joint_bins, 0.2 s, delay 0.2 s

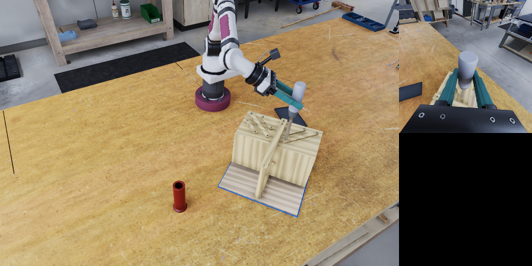R joints 27 25 91 46 78 51, 511 -29 335, 57 66 -49, 75 -66 -1, 33. Camera 1007 -669 880, -64 38 -67, 50 86 1

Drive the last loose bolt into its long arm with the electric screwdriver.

128 129 129 129 127 127 0
